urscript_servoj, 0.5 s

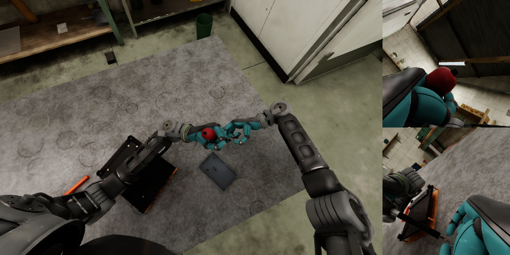R joints 52 20 -67 53 123 -95 -11, 433 -50 121, -96 16 -23, 23 92 -32, 7, tips 17 32 106, 18 63 107, 6 44 74, -10 40 65. L joints -4 11 -20 109 124 -63 -20, 339 -27 289, -55 -82 19, -77 39 -51, 0, tips 35 -65 102, 20 -39 67, 5 -38 67, -10 -35 61. Torso joints 358. Base. Camera 211 22 736, 33 14 -93, 40 -92 0
servoj([0.9152, 0.3471, -1.1742, 0.9318, 2.1448, -1.6639, -0.1891]) # right
rq_move(237) # right
set_thumb([0.017, 0.032, 0.106]) # right
set_index([0.018, 0.063, 0.107]) # right
set_middle([0.006, 0.044, 0.074]) # right
set_ring([-0.010, 0.040, 0.065]) # right
servoj([-0.0719, 0.1925, -0.3574, 1.8989, 2.1694, -1.0991, -0.3563]) # left
rq_move(255) # left
set_thumb([0.035, -0.065, 0.102]) # left
set_index([0.020, -0.039, 0.067]) # left
set_middle([0.005, -0.038, 0.067]) # left
set_ring([-0.010, -0.035, 0.061]) # left
set_torso([0.358])
set_base([0.000, 0.000, 0.0000])

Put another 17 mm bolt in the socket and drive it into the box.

servoj([0.9115, 0.3638, -1.1647, 0.9894, 2.1301, -1.5632, -0.1743]) # right
rq_move(236) # right
set_ring([-0.010, 0.041, 0.066]) # right
servoj([-0.1305, 0.2757, -0.3210, 2.0211, 2.1772, -1.0584, -0.2898]) # left
set_thumb([0.033, -0.067, 0.101]) # left
set_index([0.021, -0.047, 0.057]) # left
set_middle([0.006, -0.045, 0.058]) # left
set_ring([-0.010, -0.043, 0.055]) # left
set_base([0.000, 0.000, 0.0001])
